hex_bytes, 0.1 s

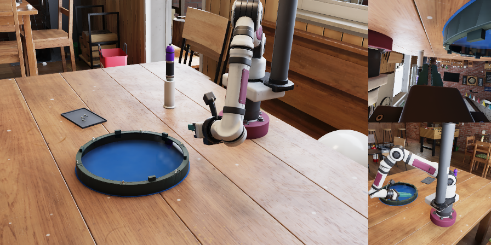R 42 493 1071, -32 37 87, -94 1 -35, 6. Camera 585, 1 41 91, 100 -3 0

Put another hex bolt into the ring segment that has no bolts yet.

85B7F68107CC7DA7EEFF8
